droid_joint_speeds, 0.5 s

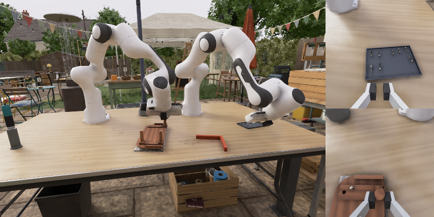R joints 51 33 -3 112 40 62 -145, 350 104 82, -60 14 -79, 24 97 0, 14. L joints -6 44 -22 102 -3 83 -23, 465 618 55, -76 -5 -64, -7 100 0, 11. Camera 1301 -38 380, -96 13 -25, 14 99 -3

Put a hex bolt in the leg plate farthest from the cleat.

[-0.13, 0.11, 0.04, -0.14, 0.06, 0.24, -0.07, 1.00, 0.00, 0.00, 0.00, 0.00, 0.00, 0.00, 0.00, 0.86]
